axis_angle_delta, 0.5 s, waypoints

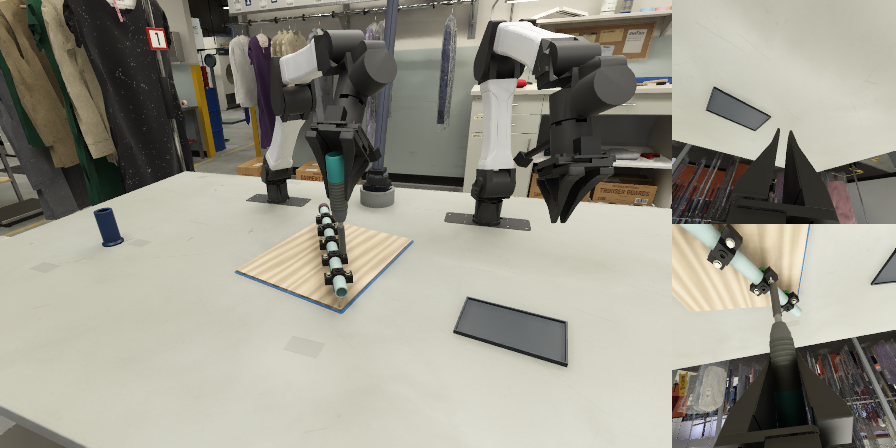R 421 48 175, 62 -3 -78, 3 100 -1, 31. L 313 402 128, 40 14 -91, -31 95 0, 12. Camera 971 268 381, -84 -35 -41, -37 93 -4

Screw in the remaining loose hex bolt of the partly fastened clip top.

right position: 0.1 -0.2 1.0; rotation: -0.27 -0.92 0.27 0.6; gripper: 2.1
left position: 0.0 0.0 0.0; rotation: -0.39 0.33 -0.86 0.1; gripper: 1.3
